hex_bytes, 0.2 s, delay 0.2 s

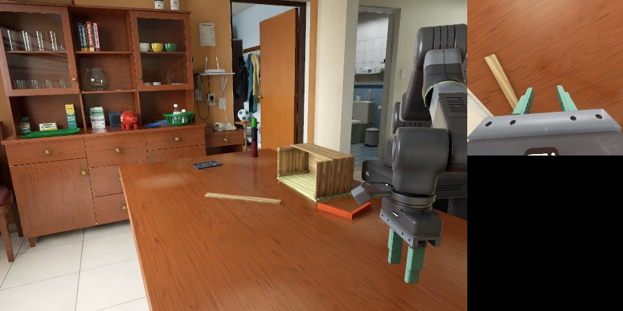R 304 344 507, 0 100 2, -2 -2 100, 48. Base. Camera 1210, -1 23 97, 100 3 0

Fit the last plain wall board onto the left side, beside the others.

64D67B8728037F2735904800800800
